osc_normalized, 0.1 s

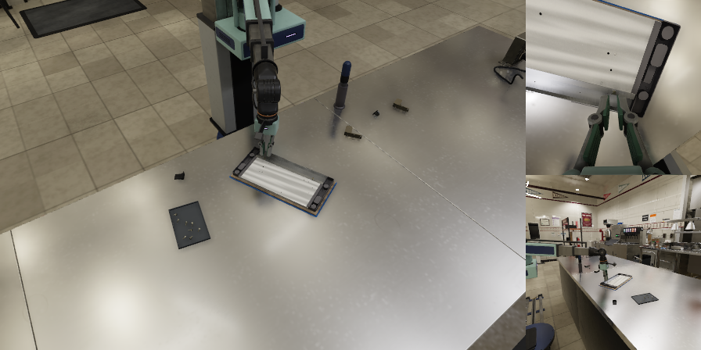R 636 -333 807, 9 -9 -99, -74 -67 0, 11. Base. Camera 1354 -819 1647, -56 37 -74, 56 83 -1

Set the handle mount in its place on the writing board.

[0.002, -0.009, 0.006, 0.000, 0.000, 0.000, 0.25, 0.000, 0.000, 0.000]
